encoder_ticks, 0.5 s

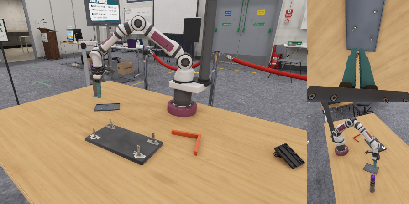R joints 55 46 83 -20 55 -20, 265 -413 841, -2 -9 -100, 73 68 -8, 6. Camera 907 503 1232, -73 -57 -38, -62 79 0
2679,2573,2992,1821,2671,1825,6

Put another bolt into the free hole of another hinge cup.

2540,2542,2975,1617,2827,1805,0
